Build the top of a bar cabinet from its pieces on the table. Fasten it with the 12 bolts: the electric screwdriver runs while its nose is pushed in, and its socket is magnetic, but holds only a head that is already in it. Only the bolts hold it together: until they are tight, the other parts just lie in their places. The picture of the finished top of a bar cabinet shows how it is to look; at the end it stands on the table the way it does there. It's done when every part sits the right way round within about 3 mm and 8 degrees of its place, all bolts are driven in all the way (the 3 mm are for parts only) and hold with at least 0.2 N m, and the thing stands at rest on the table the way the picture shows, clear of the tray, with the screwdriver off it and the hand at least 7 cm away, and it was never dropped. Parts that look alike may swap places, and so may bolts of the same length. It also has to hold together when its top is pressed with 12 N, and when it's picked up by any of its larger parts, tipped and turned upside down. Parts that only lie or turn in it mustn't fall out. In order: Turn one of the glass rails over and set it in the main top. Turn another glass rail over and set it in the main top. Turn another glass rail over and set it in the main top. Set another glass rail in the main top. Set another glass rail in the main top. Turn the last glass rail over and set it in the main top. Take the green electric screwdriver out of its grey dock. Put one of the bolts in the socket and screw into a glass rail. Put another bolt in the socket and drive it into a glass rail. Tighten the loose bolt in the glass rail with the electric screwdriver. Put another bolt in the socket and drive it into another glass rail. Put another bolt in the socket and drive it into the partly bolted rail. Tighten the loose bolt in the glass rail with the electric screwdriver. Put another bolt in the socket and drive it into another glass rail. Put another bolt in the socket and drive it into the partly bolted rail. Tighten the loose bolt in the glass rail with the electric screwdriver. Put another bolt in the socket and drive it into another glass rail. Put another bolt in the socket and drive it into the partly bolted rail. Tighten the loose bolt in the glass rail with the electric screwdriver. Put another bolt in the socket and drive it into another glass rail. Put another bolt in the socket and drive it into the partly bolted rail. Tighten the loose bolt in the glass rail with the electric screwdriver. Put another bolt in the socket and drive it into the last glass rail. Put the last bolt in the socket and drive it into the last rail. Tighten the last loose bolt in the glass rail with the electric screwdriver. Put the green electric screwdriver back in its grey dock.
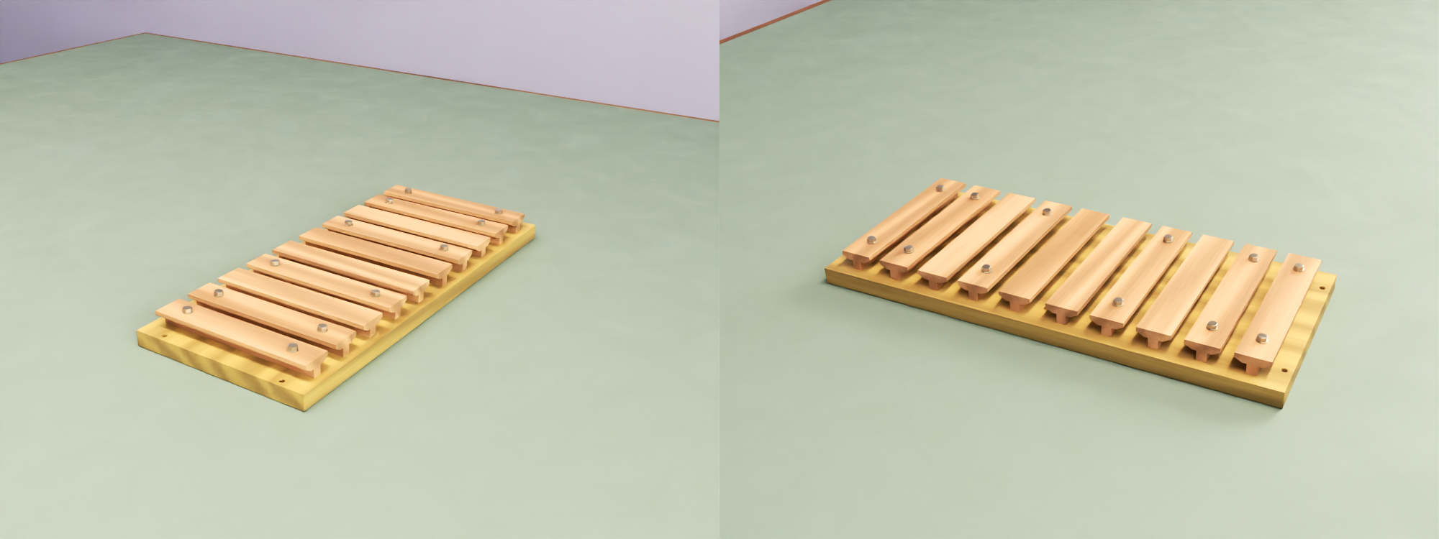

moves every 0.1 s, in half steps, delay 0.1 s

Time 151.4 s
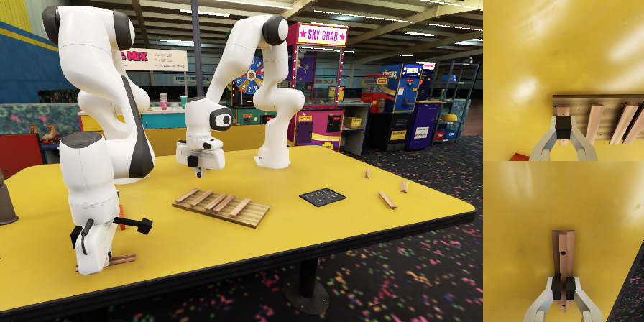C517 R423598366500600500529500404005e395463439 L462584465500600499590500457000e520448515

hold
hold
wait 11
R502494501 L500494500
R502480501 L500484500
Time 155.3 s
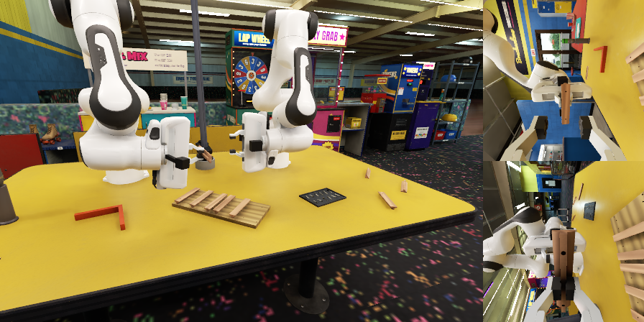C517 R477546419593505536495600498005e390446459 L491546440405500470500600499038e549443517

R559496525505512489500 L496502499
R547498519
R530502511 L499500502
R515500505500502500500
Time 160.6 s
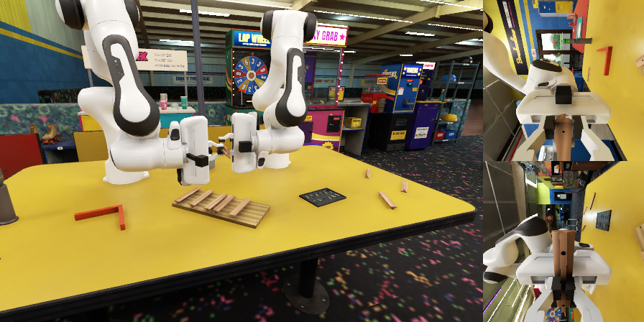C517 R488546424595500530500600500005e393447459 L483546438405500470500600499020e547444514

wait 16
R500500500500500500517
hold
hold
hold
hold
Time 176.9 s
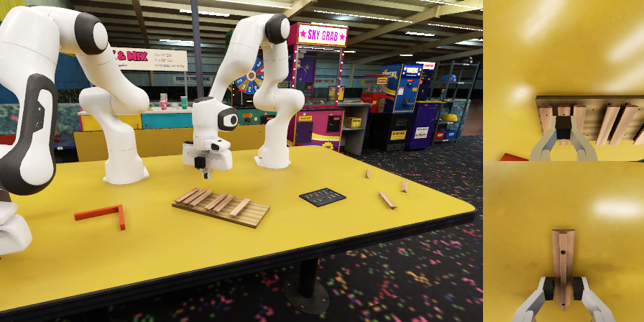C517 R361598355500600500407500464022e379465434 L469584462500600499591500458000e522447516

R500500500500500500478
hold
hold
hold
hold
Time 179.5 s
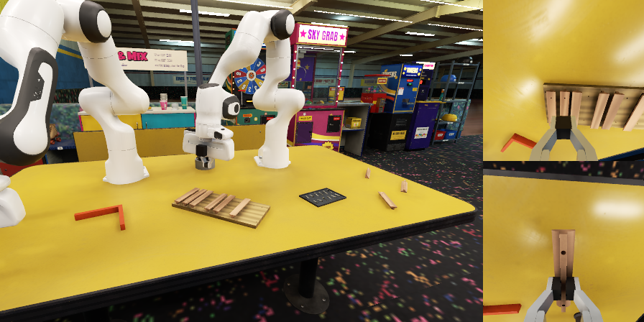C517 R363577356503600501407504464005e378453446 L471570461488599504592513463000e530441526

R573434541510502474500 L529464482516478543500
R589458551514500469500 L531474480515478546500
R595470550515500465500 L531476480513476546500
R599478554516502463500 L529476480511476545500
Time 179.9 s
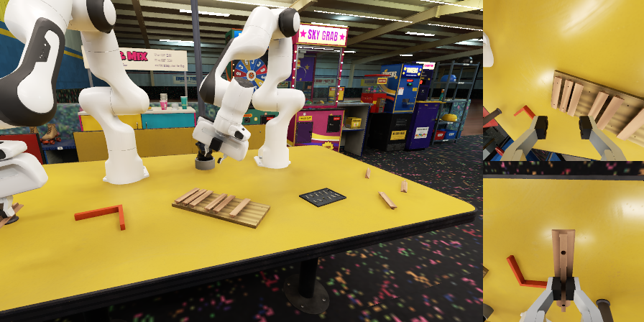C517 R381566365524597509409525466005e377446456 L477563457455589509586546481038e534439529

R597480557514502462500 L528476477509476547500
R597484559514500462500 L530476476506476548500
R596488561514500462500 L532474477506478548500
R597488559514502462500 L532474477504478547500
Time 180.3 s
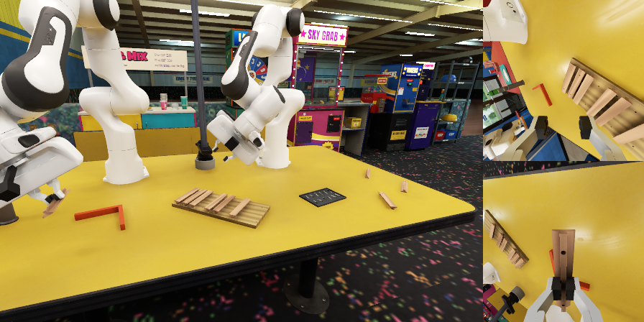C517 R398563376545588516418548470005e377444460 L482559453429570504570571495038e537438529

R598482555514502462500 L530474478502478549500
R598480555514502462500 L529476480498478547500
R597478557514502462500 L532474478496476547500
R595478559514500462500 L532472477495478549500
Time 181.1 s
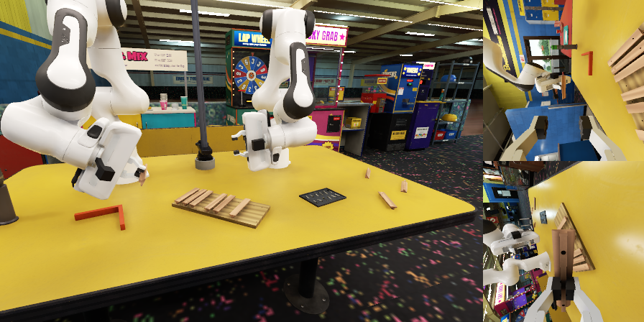C517 R442554401584546528457589485005e381442465 L494547442404506472506600501038e547441519

R594478554514502462500 L481494488498494514500
R594476556512502462500 L480498496
R597474557511502464500
R598476555511502466500
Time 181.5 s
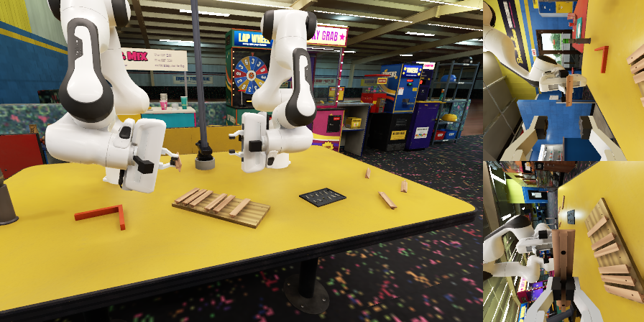C517 R459550411593523530479597493005e384443464 L491546440405500470500600500038e547443517

R597480551510502468500
R588486542510502476500e534514485
R578494532507502485500
R562500523
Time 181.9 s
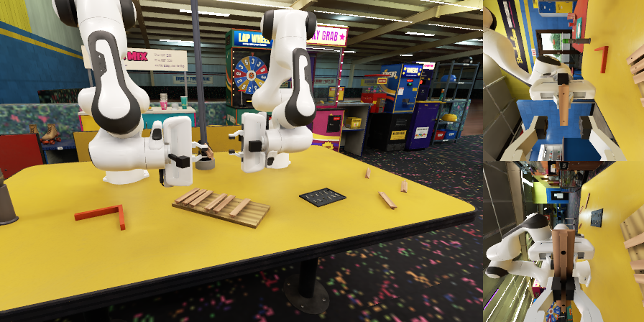C517 R478546421595502531498600500005e390445461 L491546440405500470500600500038e547443517

R547502519
R528500511
R511502505500500500500
hold
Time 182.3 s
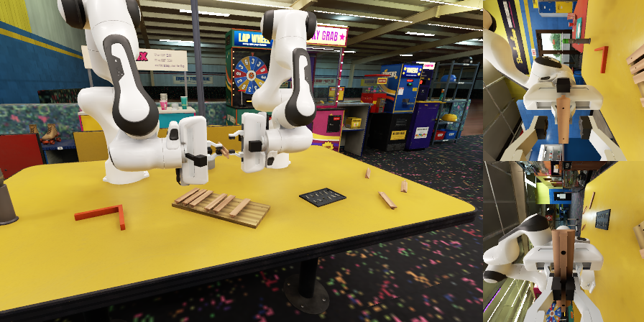C517 R487546424595500530500600500005e394447460 L491546440405500470500600500038e547443517

hold
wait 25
L498500499
L490500497
L480502496
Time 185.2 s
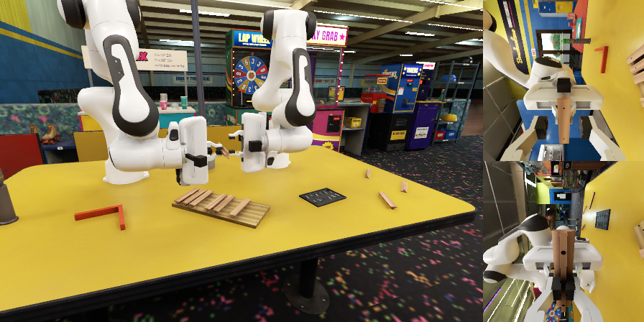C517 R487546424595500530500600500005e394447460 L491546440405500470500600500038e547443516

L468502494
L460502494e481504492
L465500491
L477500493
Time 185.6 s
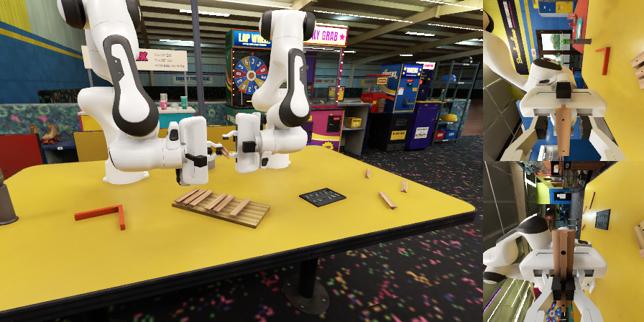C517 R487546424595500530500600500005e394447460 L485546439405500470500600500038e545443515

hold
R502500501
hold
R500500500 L501500498500500500462
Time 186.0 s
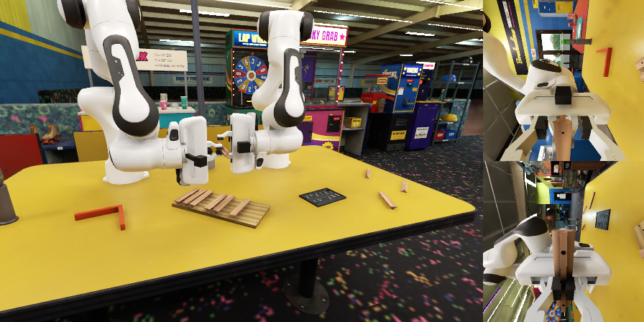C517 R487546424595500530500600500005e394447460 L482546438405500470500600500038e544444515

hold
L500500500
hold
hold
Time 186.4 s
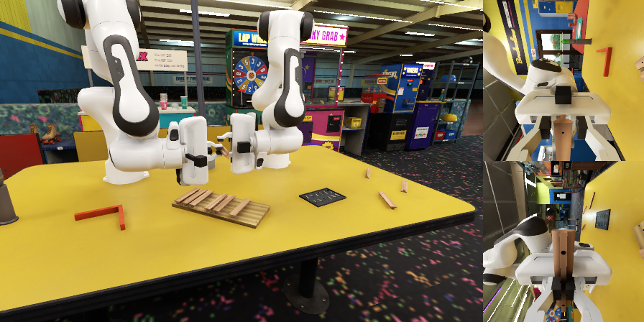C517 R487546424595500530500600500005e394447460 L482546438405500470500600500021e544444515

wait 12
R500500500500500500517
hold
hold
hold
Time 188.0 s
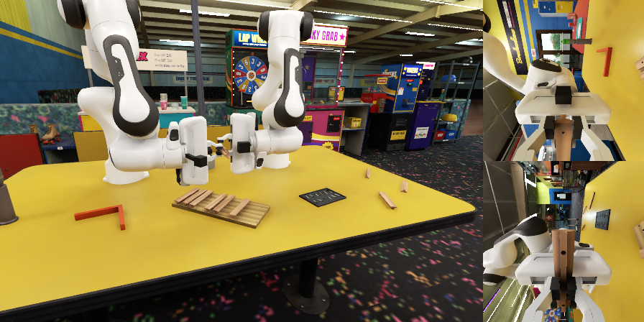C517 R487546424595500531500600500015e394447460 L482546438405500470500600500020e544444515

hold
hold
R494500498 L504500501
R483500493 L511500504501500498500
R462500486 L516504509501504490500
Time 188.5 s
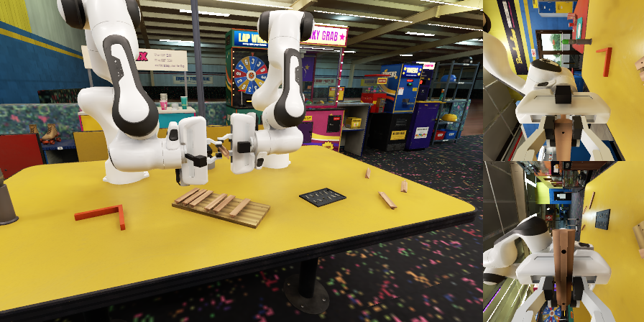C517 R485546424595500530500600500022e393447460 L483546438405500470500600500020e544443515

R435502480499496504500 L510516514505512476500
R415502476495486511500 L502526515509518465500
R413502475490472524500 L497530516511522457500
R420502480483460535500 L495532517508522454500
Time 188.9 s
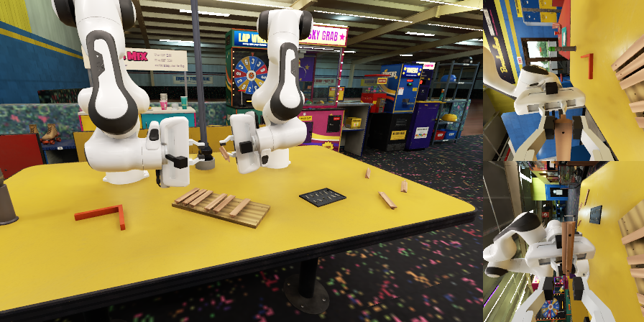C517 R472546420593506536494600497022e389445460 L484550441404519479518598504020e543442518

R426502481477454539500 L494534519507522452500
R430504483475452540500 L494534519505522451500
R433506481472452537500 L494532519503522451500
R436506482468452534500 L494530519500524452500
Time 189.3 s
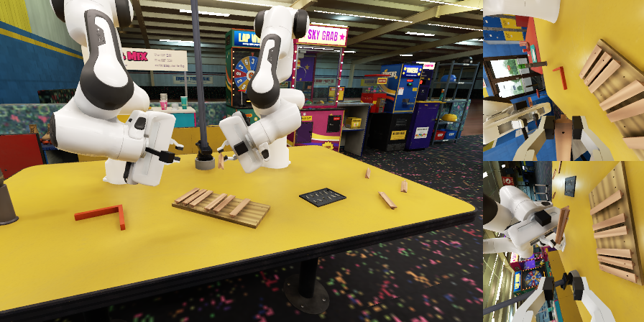C517 R454547415568541561470591472022e386443464 L484558446416555498555584502020e540440522

R434504484465452531500 L495532517498524451500
R436502484461452530500 L495532517496522453500
R433502481460454527500 L494530519494522452500
R433504481459454523500 L495528517492522451500
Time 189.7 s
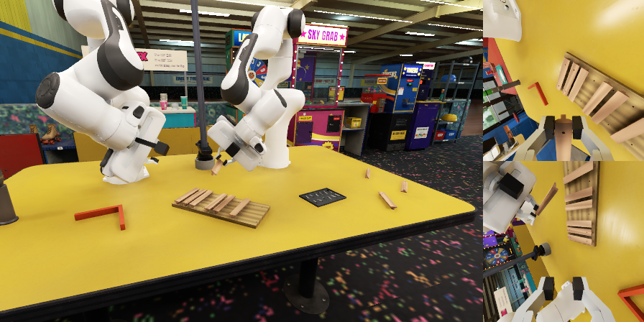C517 R442548412539566564466575443022e385441467 L483564449437577507577563491020e537440523

R433504479457452518500 L495528515489522453500
R433502479455452516500 L495528517489524455500
R432500477454454513500 L497528518487524454500
R432500475453454509500 L497532516484522455500
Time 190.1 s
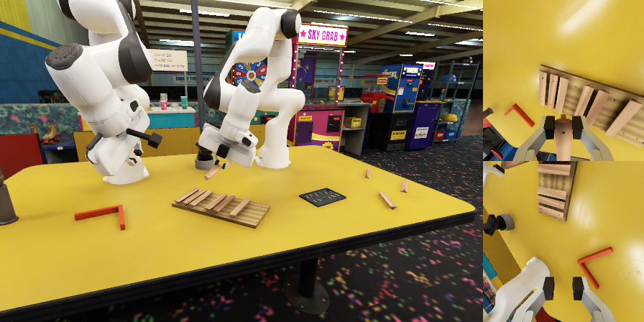C517 R427549408511587548483550415022e384438475 L482569452469595509591533473020e533441523

R434502475453454504500 L496542513483520459500
R436502478453454502500 L497552510485518466500
R438498479454456498500 L500558508490512478500
R448496480461462496500 L500554506495506490500
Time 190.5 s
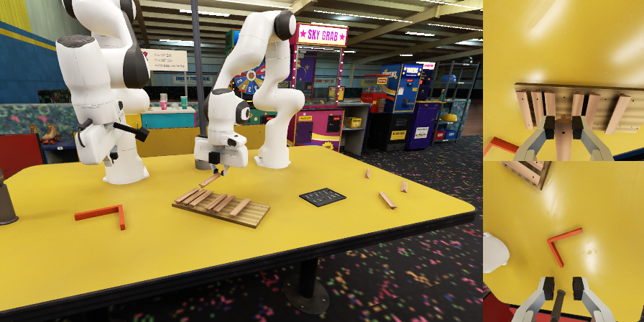C517 R412549402498599514517515403022e378435490 L482580454499600501591501458020e526445518

R463498484472474496500 L501542504
R478502491482484497500 L500526500
R490502497 L500512500
hold
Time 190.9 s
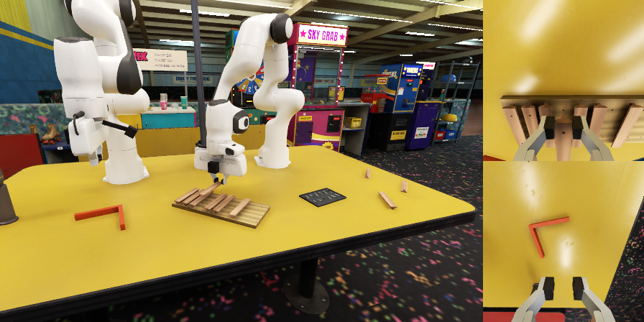C517 R406549400500600500530500405022e376435495 L482587455500600500591500457020e523448514

hold
hold
hold
R500500500
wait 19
L500512500
L500526500503500499500
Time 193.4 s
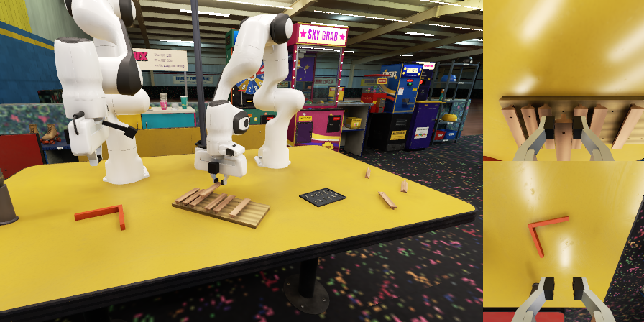C517 R406549400500600500530500405022e376435495 L482587455500600500591500458020e523448513

L500534500
L500534500
L500528500
L500520500
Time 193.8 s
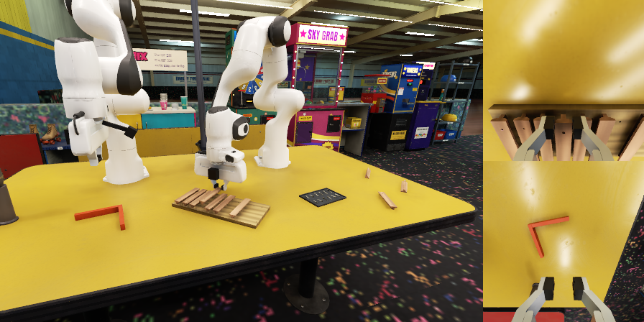C517 R406549400500600500530500405022e376435495 L482593455500600501591500458020e521451510

L500510500
L500504500500500500514
L500502500500500500509
hold
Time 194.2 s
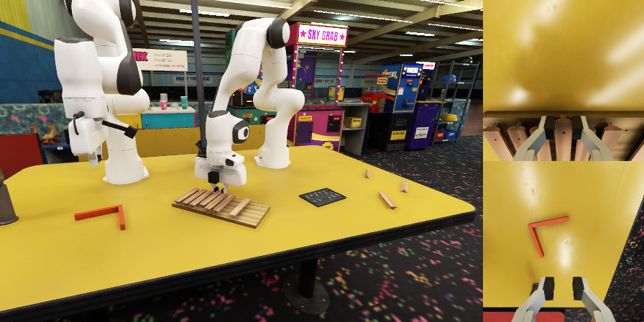C517 R406549400500600500530500405022e376435495 L482595455500600501591500458020e520453508

hold
hold
hold
hold
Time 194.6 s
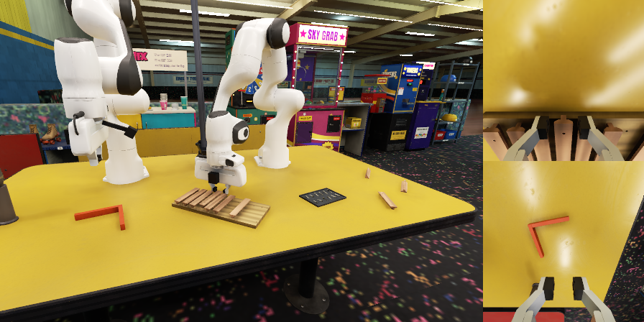C517 R406549400500600500530500405022e376435495 L482596455500600501591500458029e520453508

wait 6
L504500508
L508500515
L509498519498500499500
L509498519
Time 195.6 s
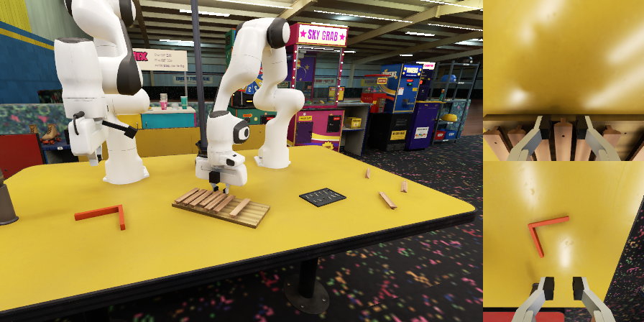C517 R406549400500600500530500405022e376435495 L483596457500600501591500458029e520452509

L507498513
L503500505
hold
L500500500500500500471
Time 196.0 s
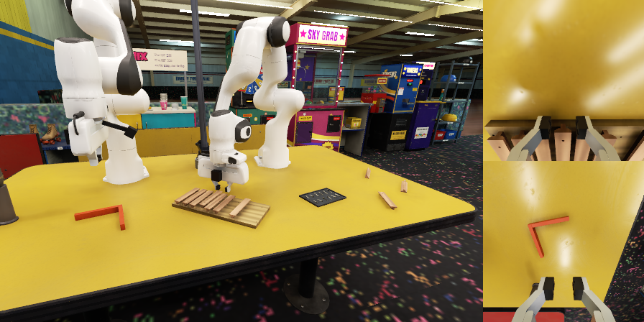C517 R406549400500600500530500405022e376435495 L484595459500600500591500458029e520451510

L500500500
hold
hold
hold
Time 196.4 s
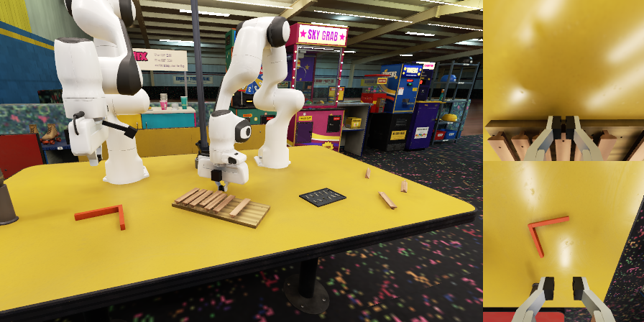C517 R406549400500600500530500405022e376435495 L484595459500600500591500458000e520451510

hold
hold
L497500495
L495500488
L493500483
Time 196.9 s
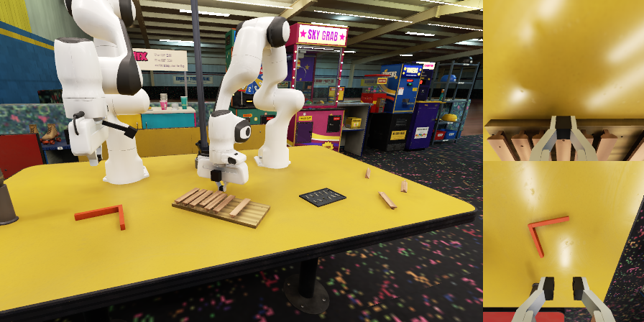C517 R406549400500600500530500405022e376435495 L483595458500600500591500458000e520451509

L491500482
L490500484
L495500488
L498500493
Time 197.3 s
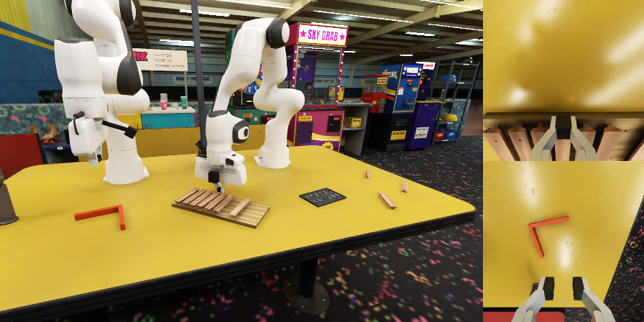C517 R406549400500600500530500405022e376435495 L482595455501600500591500458000e520453508

hold
hold
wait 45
L501494504
L505484510
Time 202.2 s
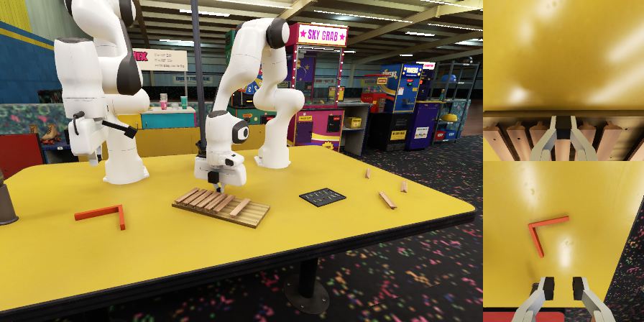C517 R406549400500600500530500405022e376435495 L482595454500600500591500458000e520453508

L510462509
L518442503500500500538
L543446503500498500500
L580470504500496500500
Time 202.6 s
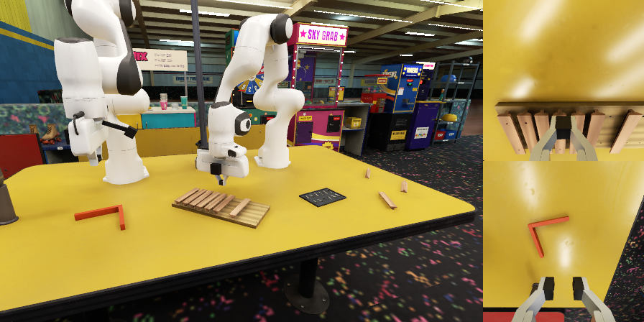C517 R406549400500600500530500405022e376435495 L486585456500600499591500458011e526446516

L607490506500494500500
L611496507502494501500
L608496508502494501500
L609496506
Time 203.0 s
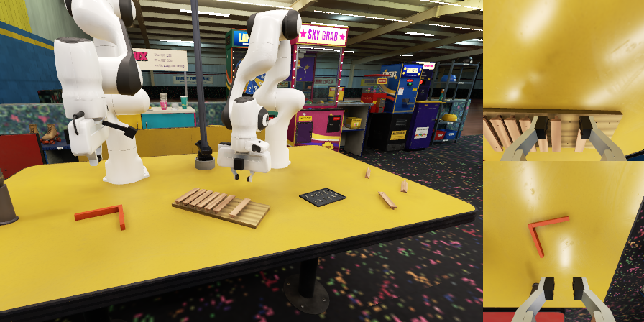C517 R406549400500600500530500405022e376435495 L509584458499600500592500462038e534442520

L611496505501494498500
L613494506501494498500
L613496506501494498500
L613496501500494500500
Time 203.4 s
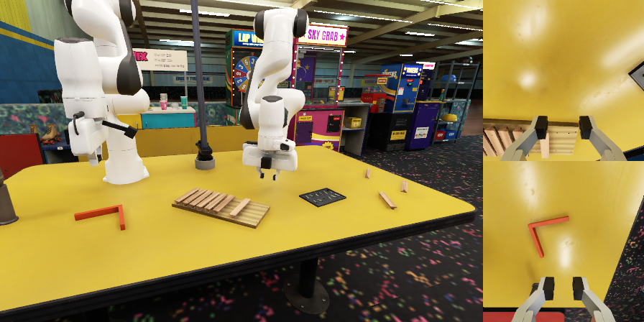C517 R406549400500600500530500405022e376435495 L533583459500600500594500465038e542440524

L613498501500494500500
L613498501501494498500
L612498503501494498500
L613498506501494498500
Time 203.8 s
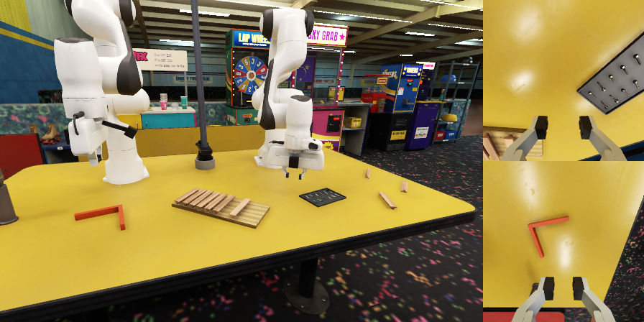C517 R406549400500600500530500405022e376435495 L557582459499600500595500468038e548439525

L611496505501494498500
L609494500501494498500
L609494500498494499500
L609496506500494500500
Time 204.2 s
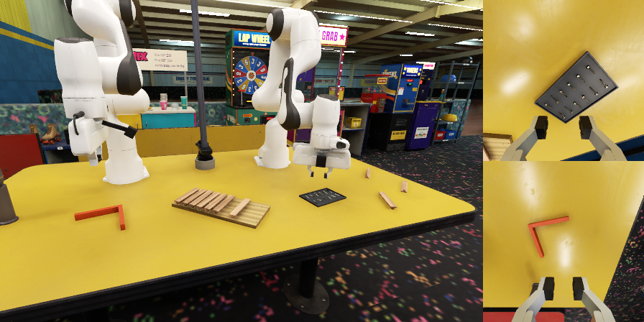C517 R406549400500600500530500405022e376435495 L580581460499600500596500472038e554440524

L608498508501494498500
L608498508501494498500
L608498508501494498500e525512480
L611496505499494497500
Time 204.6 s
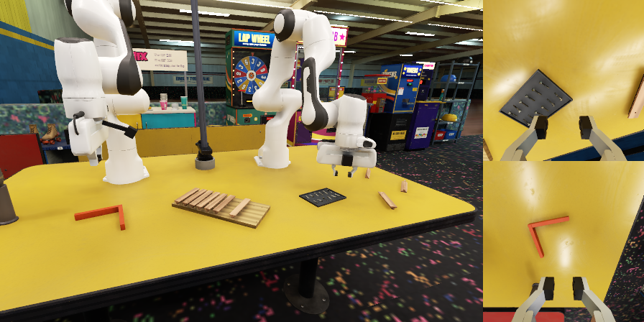C517 R406549400500600500530500405022e376435495 L600581462499600500597501475038e559441522

L611496505498494499500
L613496508500494500500
L605506507501496498500
L597520505501496498500
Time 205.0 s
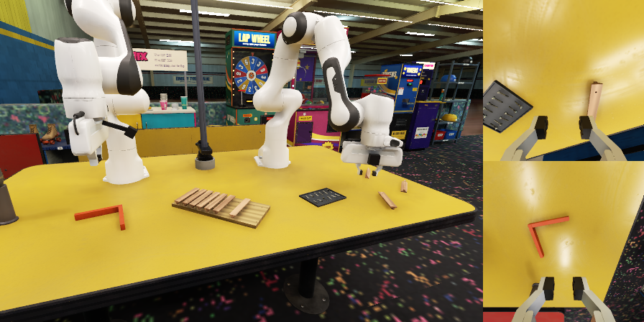C517 R406549400500600500530500405022e376435495 L627580463500600500598500479038e568446517

L576530505
L549530503
L523520499
hold
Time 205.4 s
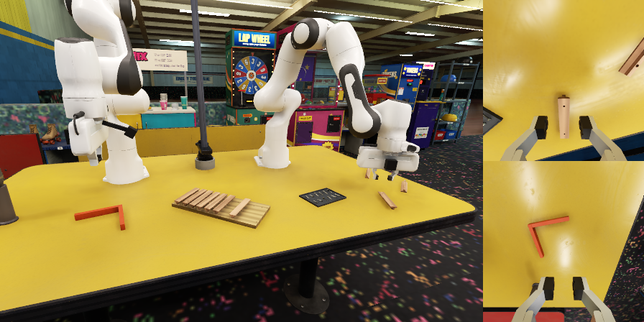C517 R406549400500600500530500405022e376435495 L638586464499600500598501480038e575452511

hold
hold
hold
hold
hold
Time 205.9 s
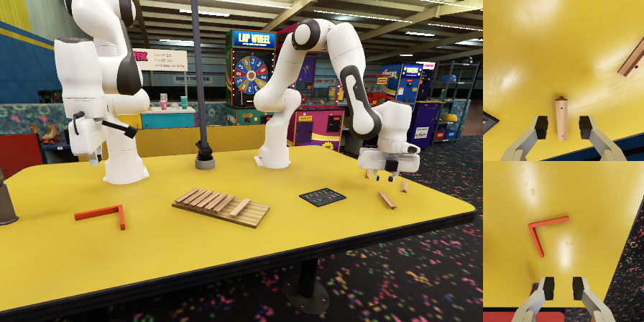C517 R406549400500600500530500405022e376435495 L638586464500600500598500480038e575452511

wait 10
L498506499
L495518496
L494532492500498500500
L493544489
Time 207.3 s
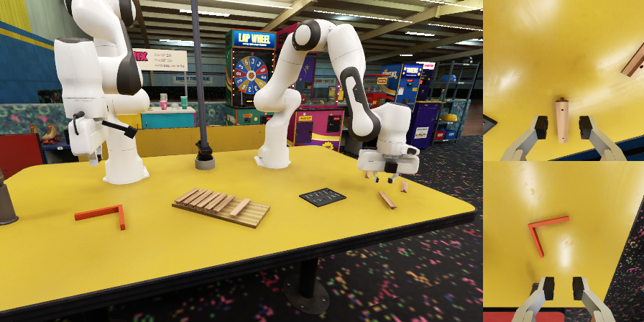C517 R406549400500600500530500405022e376435495 L638588463500600500598500480038e575452510

L494546492
L497538497
L501524498
L501514503
